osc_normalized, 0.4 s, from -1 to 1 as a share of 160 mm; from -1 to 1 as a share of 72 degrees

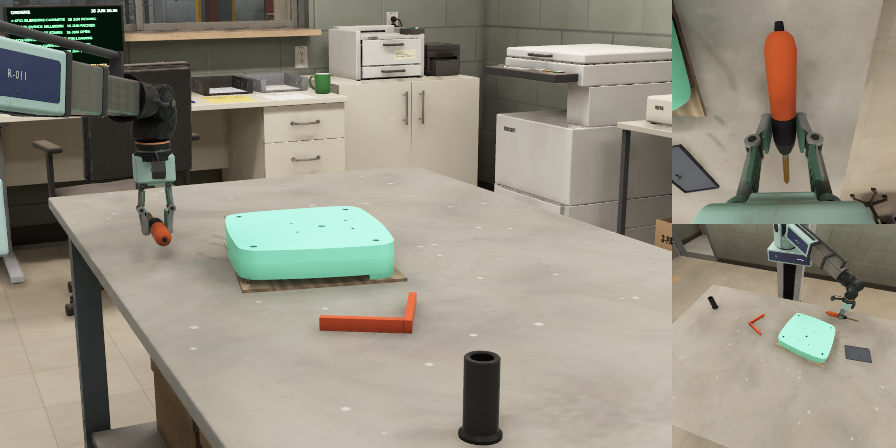R 476 498 50, -1 0 -100, -99 12 0, 30. Base. Camera 43 -1250 473, 40 88 -23, 91 -42 -1

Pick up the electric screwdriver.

[0.001, -0.007, 0.568, 0.000, 0.000, 0.000, 0.59, 0.000, 0.000, 0.000]
